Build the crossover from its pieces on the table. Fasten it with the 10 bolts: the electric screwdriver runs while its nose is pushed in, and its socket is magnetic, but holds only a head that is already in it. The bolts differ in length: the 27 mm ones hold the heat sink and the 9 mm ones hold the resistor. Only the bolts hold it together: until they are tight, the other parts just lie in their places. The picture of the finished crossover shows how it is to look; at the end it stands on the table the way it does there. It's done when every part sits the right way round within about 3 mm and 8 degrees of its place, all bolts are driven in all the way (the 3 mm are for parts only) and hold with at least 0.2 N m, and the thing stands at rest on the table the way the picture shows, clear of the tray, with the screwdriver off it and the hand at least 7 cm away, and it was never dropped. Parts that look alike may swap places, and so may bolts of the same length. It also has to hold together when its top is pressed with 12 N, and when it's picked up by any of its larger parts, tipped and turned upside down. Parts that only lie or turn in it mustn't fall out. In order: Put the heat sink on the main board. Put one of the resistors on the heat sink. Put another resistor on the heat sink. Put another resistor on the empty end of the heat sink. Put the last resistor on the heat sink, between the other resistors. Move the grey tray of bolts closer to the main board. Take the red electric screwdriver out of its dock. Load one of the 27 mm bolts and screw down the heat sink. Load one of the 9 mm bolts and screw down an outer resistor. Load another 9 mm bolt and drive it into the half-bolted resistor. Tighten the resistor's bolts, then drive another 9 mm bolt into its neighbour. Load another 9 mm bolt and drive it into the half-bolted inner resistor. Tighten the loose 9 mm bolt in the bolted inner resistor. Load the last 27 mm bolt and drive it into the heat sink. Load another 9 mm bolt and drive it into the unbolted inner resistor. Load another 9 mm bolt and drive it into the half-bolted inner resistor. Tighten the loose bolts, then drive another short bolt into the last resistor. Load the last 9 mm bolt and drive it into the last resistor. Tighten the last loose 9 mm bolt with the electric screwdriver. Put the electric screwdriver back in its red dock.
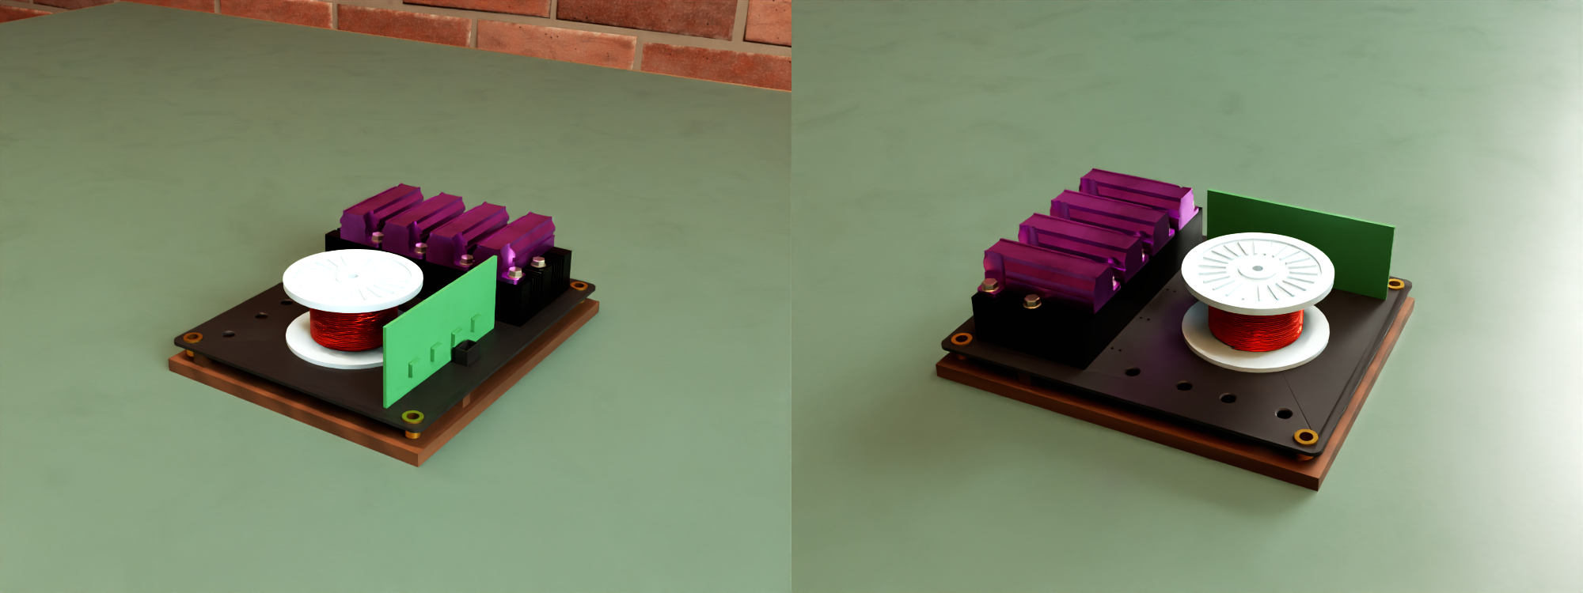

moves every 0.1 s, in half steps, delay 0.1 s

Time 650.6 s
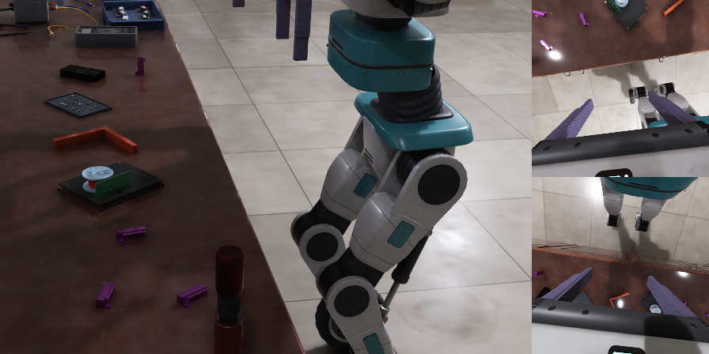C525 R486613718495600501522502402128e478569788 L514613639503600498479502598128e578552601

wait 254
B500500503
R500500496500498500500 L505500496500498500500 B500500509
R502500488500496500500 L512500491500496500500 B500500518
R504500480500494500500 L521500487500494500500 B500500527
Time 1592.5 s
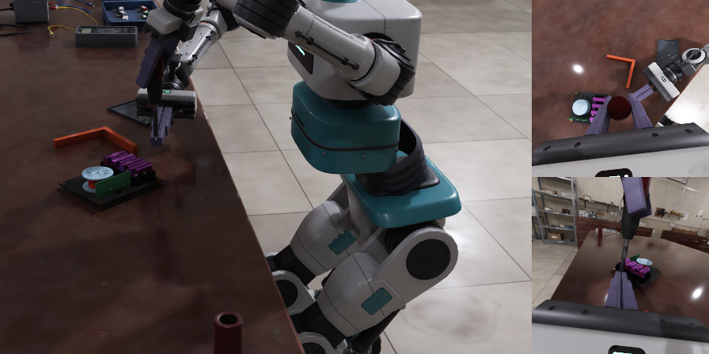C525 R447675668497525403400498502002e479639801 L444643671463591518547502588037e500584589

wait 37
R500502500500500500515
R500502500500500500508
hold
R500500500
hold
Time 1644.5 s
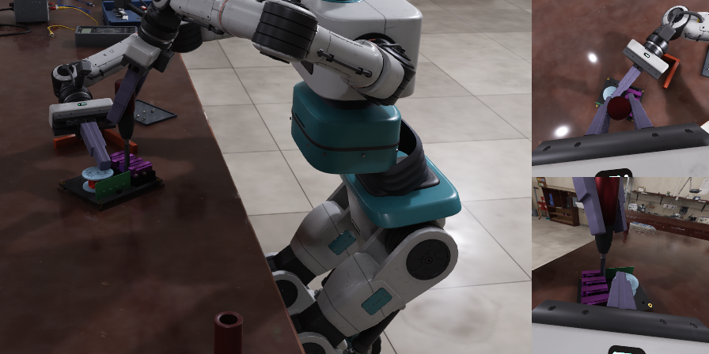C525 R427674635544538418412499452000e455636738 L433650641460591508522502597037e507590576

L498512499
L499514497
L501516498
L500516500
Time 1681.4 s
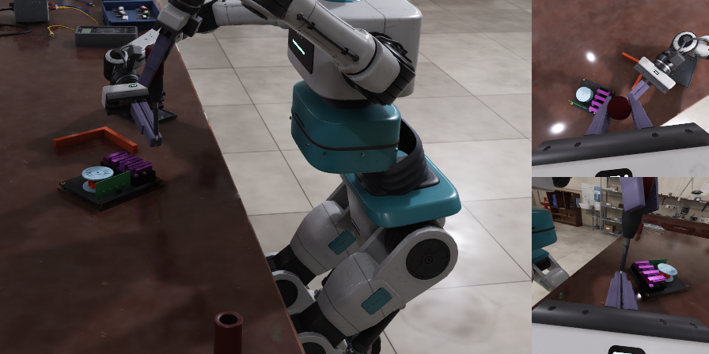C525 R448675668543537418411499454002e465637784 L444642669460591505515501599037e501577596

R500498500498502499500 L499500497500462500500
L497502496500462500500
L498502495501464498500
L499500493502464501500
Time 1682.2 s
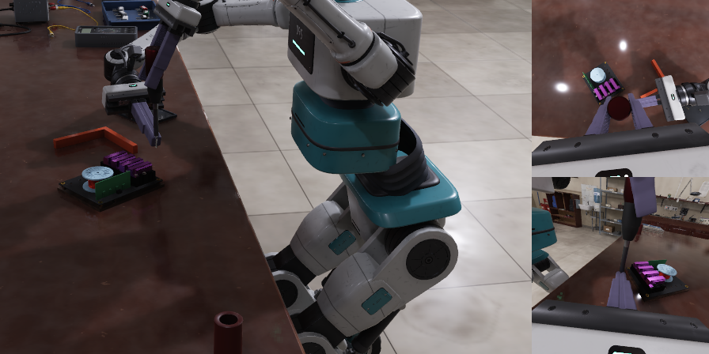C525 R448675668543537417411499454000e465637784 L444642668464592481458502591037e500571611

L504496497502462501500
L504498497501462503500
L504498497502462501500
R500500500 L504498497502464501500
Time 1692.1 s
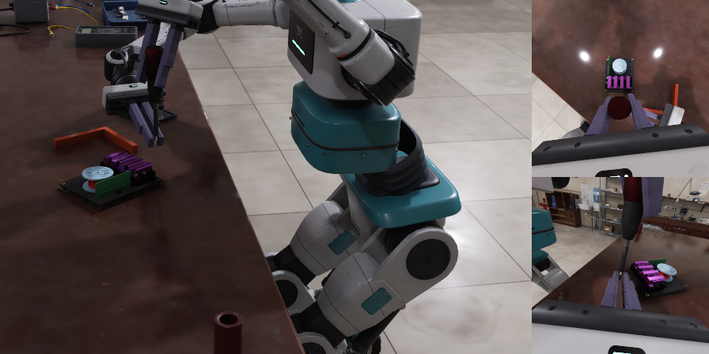C525 R448675668542537417411499454010e465637784 L445642667480592465415502553037e498570625

hold
hold
hold
hold
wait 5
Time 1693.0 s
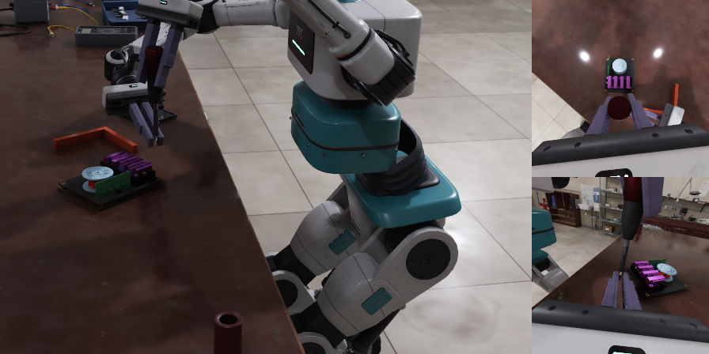C525 R448675668542537417411499454010e465637784 L445642667480592465415502553037e498570625

hold
hold
hold
hold
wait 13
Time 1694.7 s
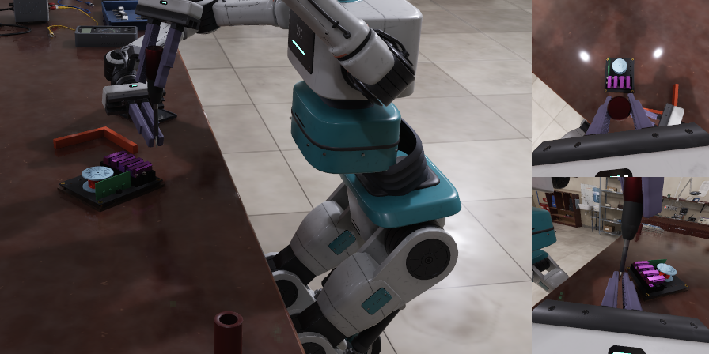C525 R448675668542537417411499454010e465637784 L445642667480592465415502553037e498570625

hold
hold
hold
hold
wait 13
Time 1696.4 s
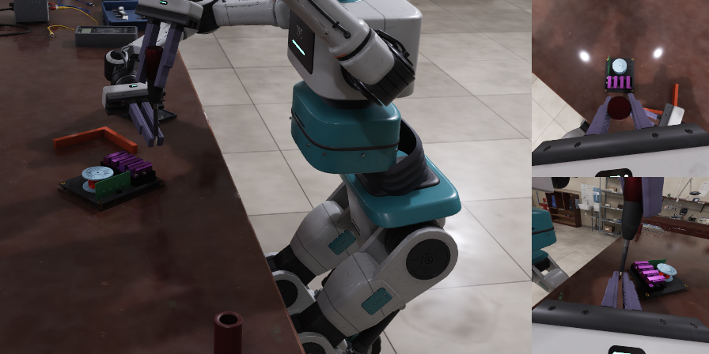C525 R448675668542537417411499454010e465637784 L445642667480592465415502553037e498570625

hold
hold
hold
hold
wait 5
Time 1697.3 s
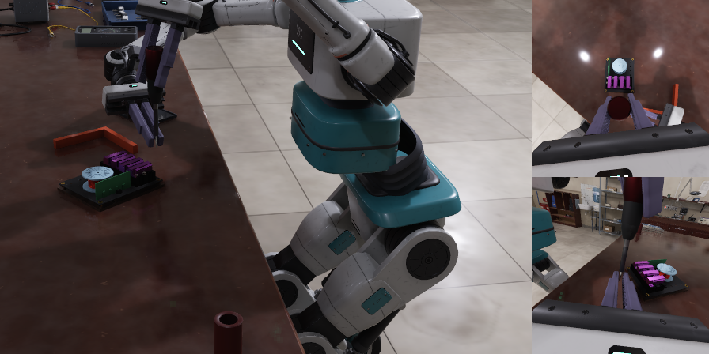C525 R448675668542537417411499454010e465637784 L445642667480592465415502553037e498570625

hold
hold
hold
hold
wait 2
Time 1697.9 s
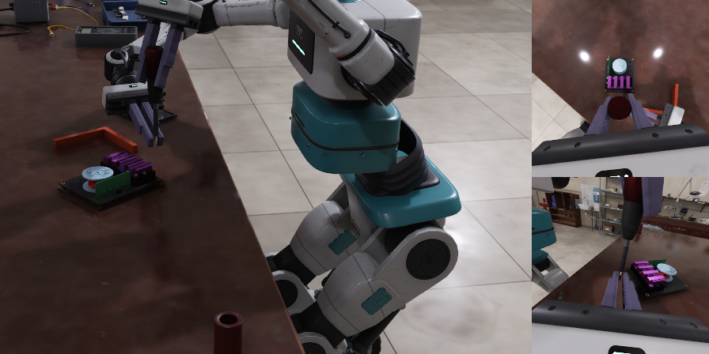C525 R448675668542537417411499454010e465637784 L445642667480592465415502553037e498570625

hold
hold
hold
hold
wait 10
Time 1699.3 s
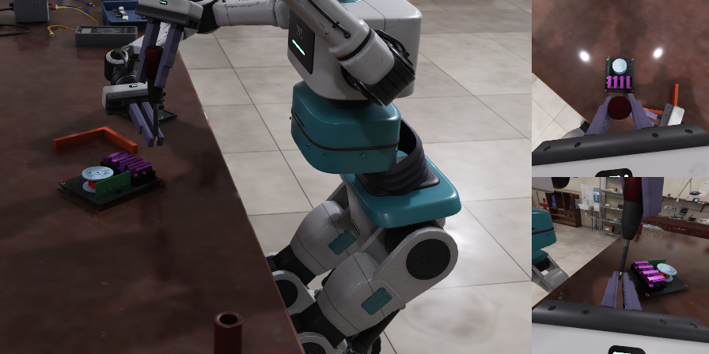C525 R448675668542537417411499454010e465637784 L445642667480592465415502553037e498570625

hold
hold
hold
hold
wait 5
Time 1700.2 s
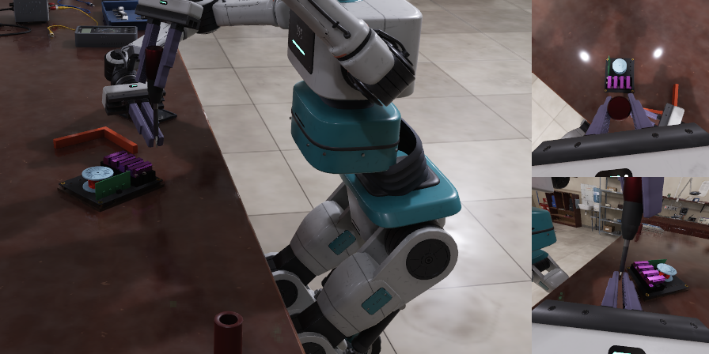C525 R448675668542537417411499454010e465637784 L445642667480592465415502553037e498570625

hold
hold
hold
hold
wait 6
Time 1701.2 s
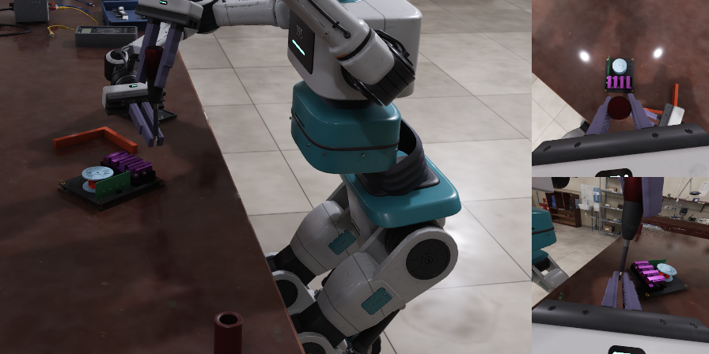C525 R448675668542537417411499454010e465637784 L445642667480592465415502553037e498570625

hold
hold
hold
hold
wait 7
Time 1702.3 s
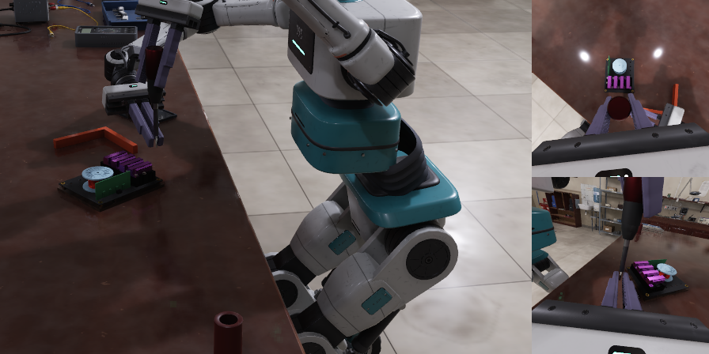C525 R448675668542537417411499454010e465637784 L445642667480592465415502553037e498570625

hold
hold
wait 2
R497498505 L500492500
R492494514 L500484500
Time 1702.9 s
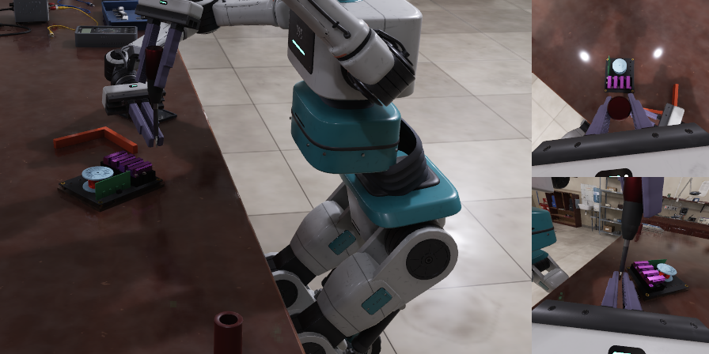C525 R448675668542537417411499454010e465637784 L445642667480592465415502553037e498570625

R487490532505500498500 L492472498500510500500e510490494
R483488552515502497500 L479460493501524498500
R480486574529508493500e515444535 L459460484504542497500
R481486592545514488500 L437472474504560497500
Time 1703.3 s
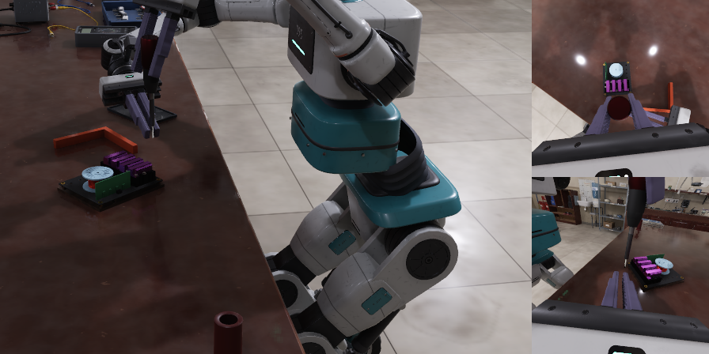C525 R445673677542543420410504456010e466634787 L442635665476592469423502564037e500569623

R480488603558520486500 L426486468503568499500
R481490608562526486500 L423500469499568502500
R483494614566532488500 L436520476498558504500e491530450
R485496619568536489500 L458538486497542505500
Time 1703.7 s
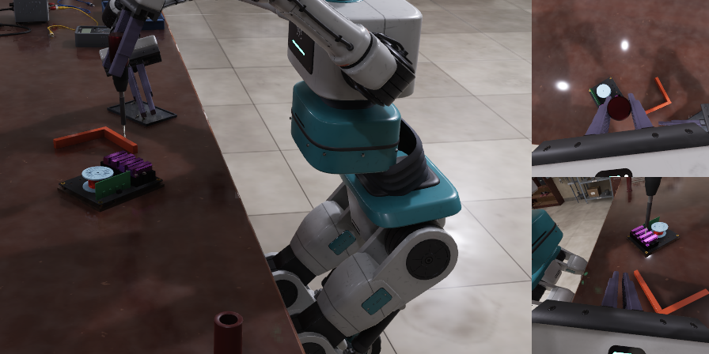C525 R440671699534570437406528480010e472618796 L426634658465592485463501593037e498574609

R485498622569542495500e531442519 L478540495498524504500
R488504621569546499500 L494530499
R488510621568552505500 L500516500
R489518620568556510500
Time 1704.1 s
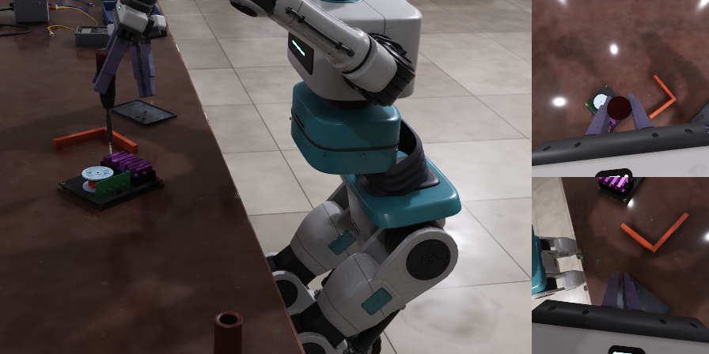C525 R436672726520593470408528528010e479607801 L422642656461592489478502597037e496579604

R490532597557548513500e511474501 L502500501500500500500
R492548564541536513500
R495548534525520509500
R498536512
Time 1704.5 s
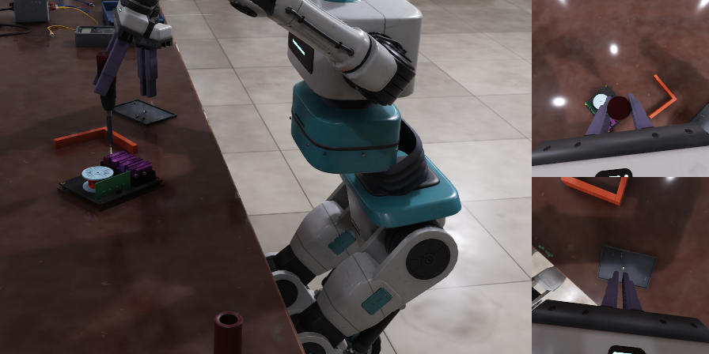C525 R433681744506600502423504563010e482602803 L422642656461592490478502597037e496579604

R501520503503502499500
hold
R500500500
hold
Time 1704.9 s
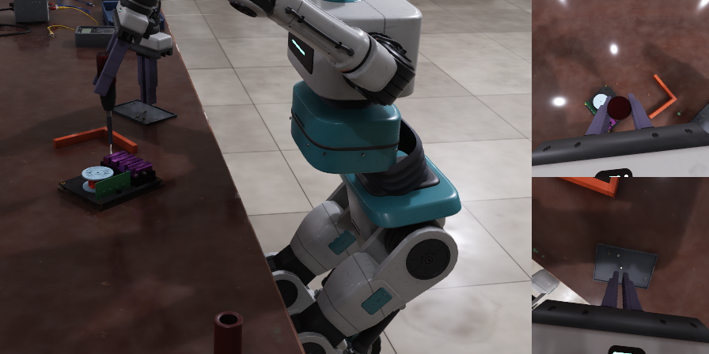C525 R433685745506600504424502565010e481603802 L422642656461592489478502597037e496579604

hold
hold
R500500500
hold
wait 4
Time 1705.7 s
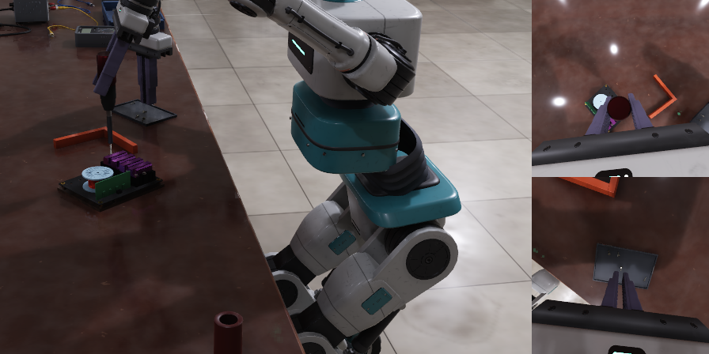C525 R433685745506600504424502564010e481603802 L422642656461592489478502597037e496579604

hold
hold
hold
hold
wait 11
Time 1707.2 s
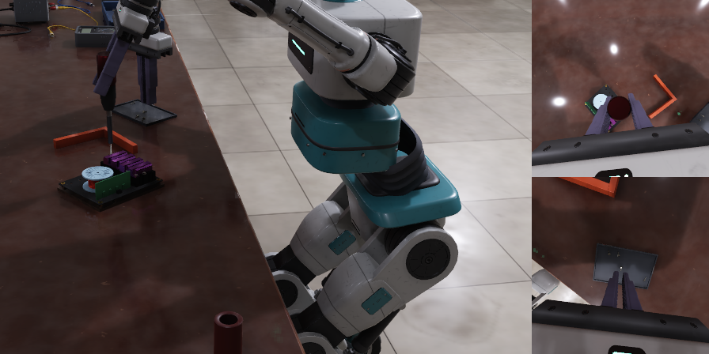C525 R433685745506600504424502564010e481603802 L422642656461592489478502597037e496579604

hold
hold
hold
hold
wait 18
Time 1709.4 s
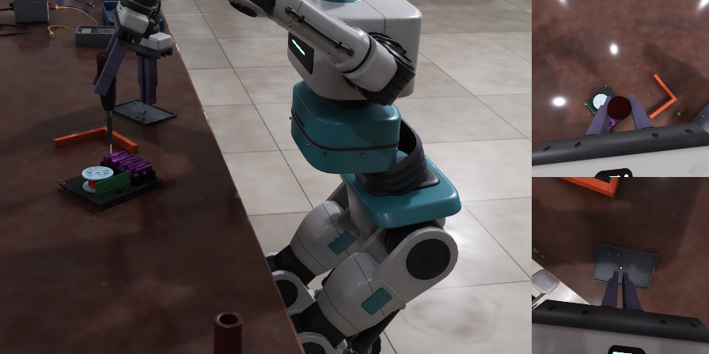C525 R433685745506600504424502564010e481603802 L422642656461592489478502597037e496579604

hold
hold
hold
hold
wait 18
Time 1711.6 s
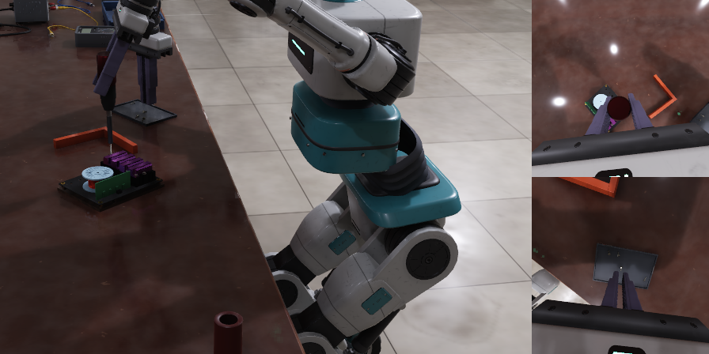C525 R433685745506600504424502564010e481603802 L422642656461592489478502597037e496579604

hold
hold
hold
hold
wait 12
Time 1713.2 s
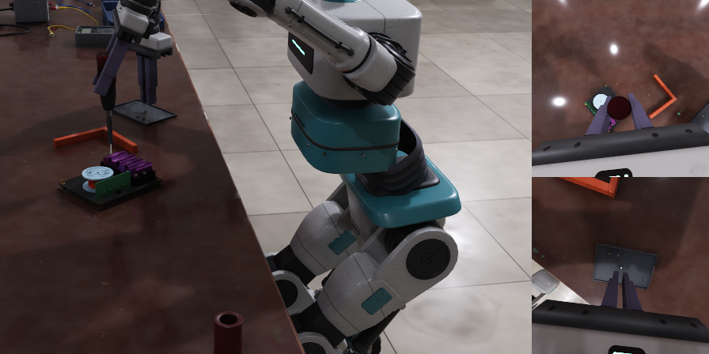C525 R433685745506600504424502564010e481603802 L422642656461592489478502597037e496579604

hold
hold
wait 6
R500502500500498500500
R500504500 L501502498
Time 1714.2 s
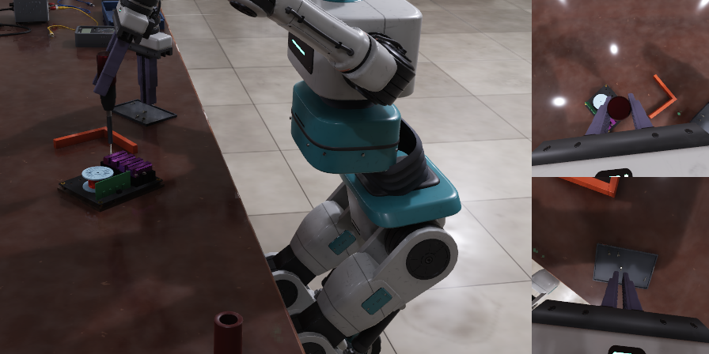C525 R433685745506600504424502564010e481603802 L422642656461592489478502597037e496579604

R499510502500496500500 L503504499
R499514502500494500500 L504504497
R500518500500496500500 L503502499
R498518499500496500500 L501502498
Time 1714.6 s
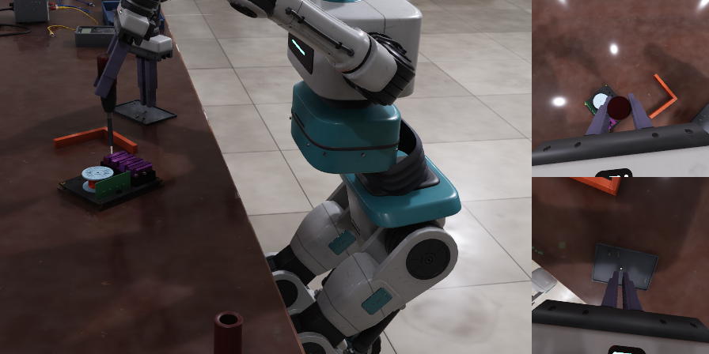C525 R432687745506600504421502562010e481604802 L423643656461592489478502597037e496579603

R498514499 L500502500
R500510500
R500506500 L501498498
R501504498500500500490 L504498497
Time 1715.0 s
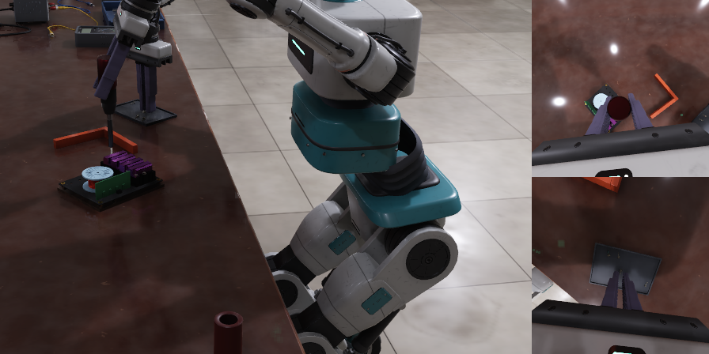C525 R432690745506600505420502560010e480605802 L423644656461592489478502597037e496579603

L504500500
L503500504
L500500504
L496498503
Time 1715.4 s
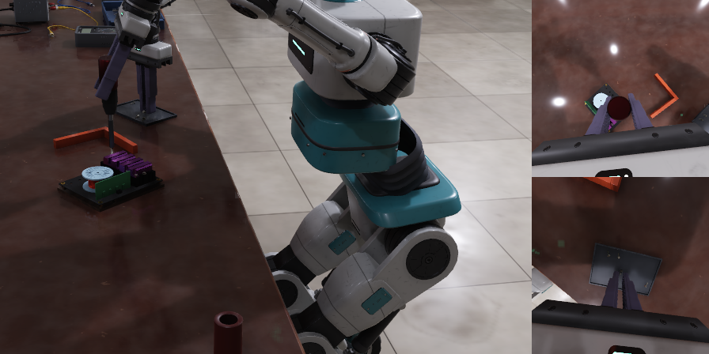C525 R432690745506600504420502560005e480605801 L423644656461591489478502597037e496579603

R499502502 L496498498
L500498496
L504500497
L506500501
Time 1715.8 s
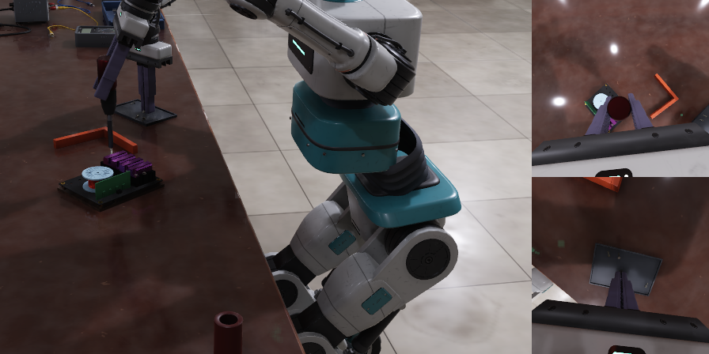C525 R432691745506600504420502560002e480605802 L423644656461592490478502597037e496580602

L503498504
L497498505
L495498502
L495498497
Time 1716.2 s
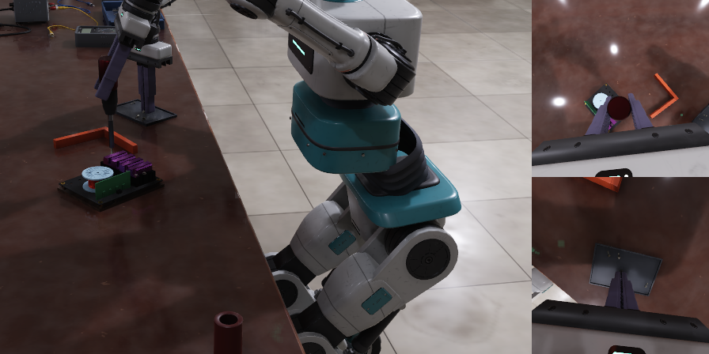C525 R432691745506600504420502560002e480605802 L423644656461591489478502597037e496580603

L500500496
L506500497
L506500501
L503498506
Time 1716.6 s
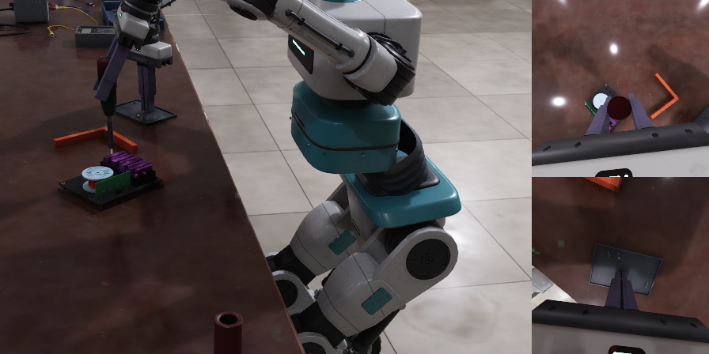C525 R432691745506600504420502560002e480605802 L423645656461591490478501597037e496580602

L500500504
L498502499
hold
hold
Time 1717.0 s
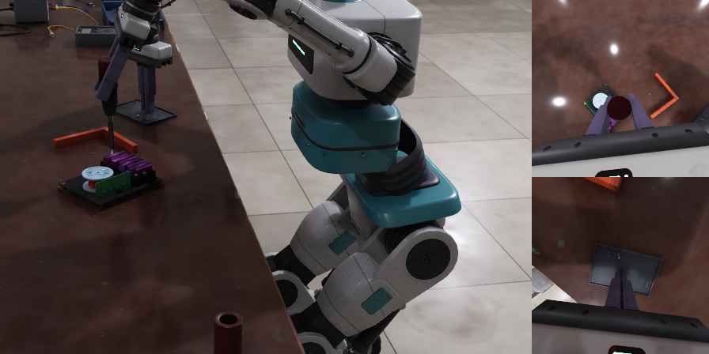C525 R432691745506600504420502560002e480605802 L423645656461591489478502597037e496580602

hold
hold
L500498500
hold
hold
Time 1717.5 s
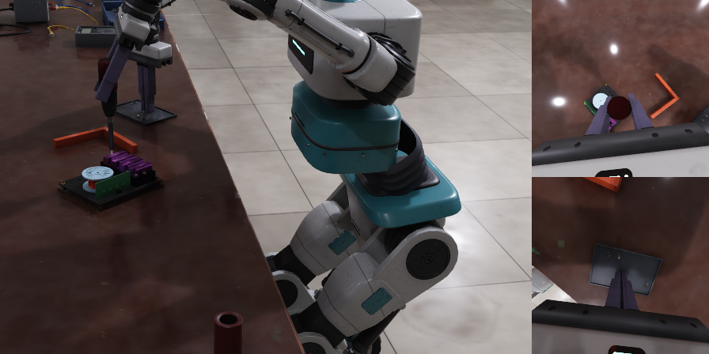C525 R432691745506600504420502560002e480605802 L423645656461591490478502597037e496580602

hold
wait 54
R500498500 L500500500
R500488500 L499504502
R499470497497498501500 L499508502
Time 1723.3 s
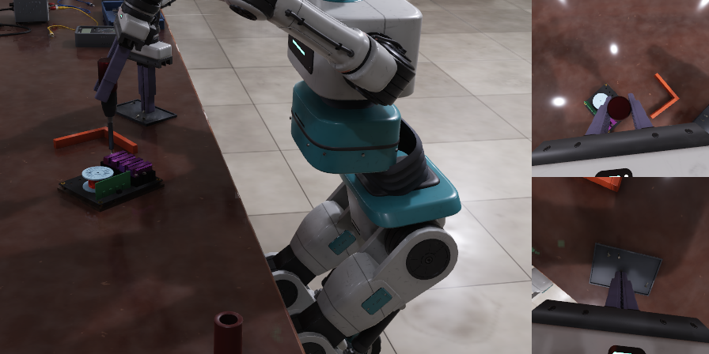C525 R432690745506600505420502560002e480605802 L423645656461591490478502597037e496580602

R499448490494496499500 L499512502
R494440469486490497500 L501514503
R487442436477480496500 L502516501
R483452411470474497500 L500516500
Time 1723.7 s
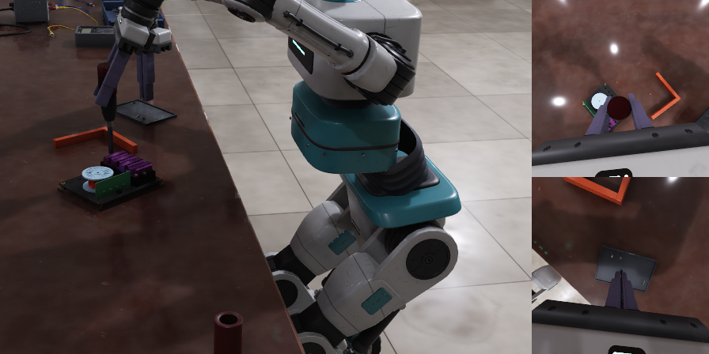C525 R431679740507600497417508555002e480602801 L422649656461591489478502597037e494581603

R481464398466472500500 L500516500
R476474393463472500500 L500518500
R472482389462474502500
R470488388464476503500e465512460
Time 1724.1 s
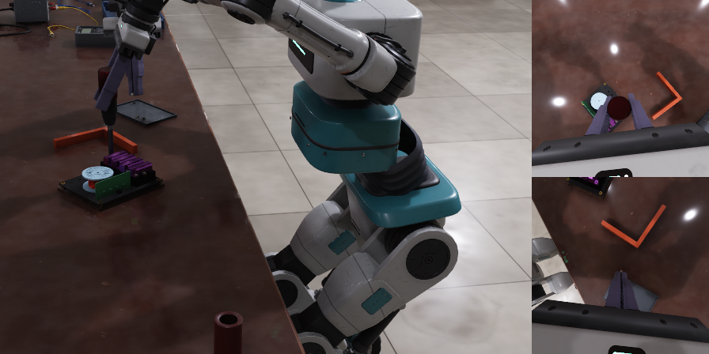C525 R428671720511597477408519535002e475603796 L423650656461591489478502597037e494582603

R472494389465476506500 L500512500
R474498390464476508500
R476500391463478509500
R476502393465480510500 L499512502
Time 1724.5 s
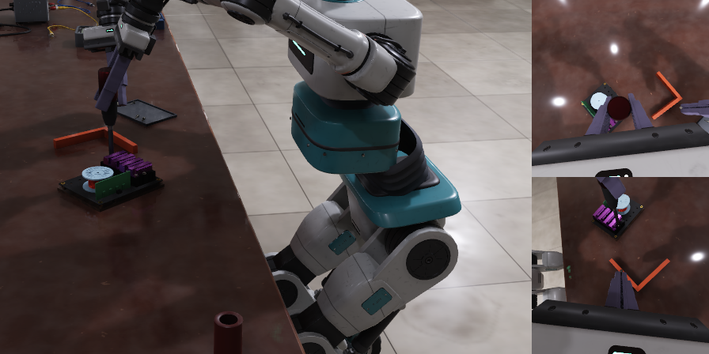C525 R423669695515588454403522511002e466608786 L423650656461591489478502597037e494582603

R476506393466482511500
R476512393465482513500e472546451
R478516394465484513500 L500512500
R481524398465486513500 L500514500
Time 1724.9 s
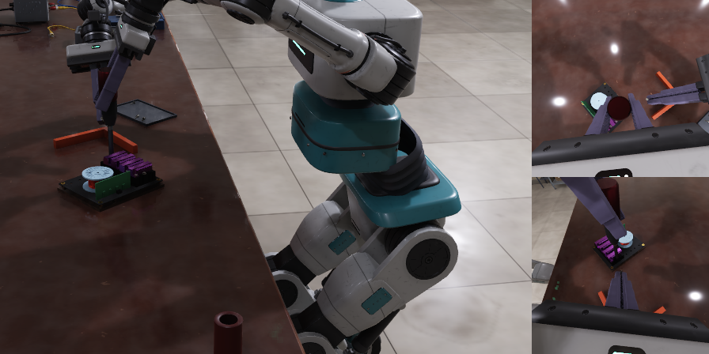C525 R419669668518572433402513488002e458620771 L423650656461591489478502597037e494581603

R483534402467488514500
R488540414474490513500
R496544432484494509500 L498514499
R503540454
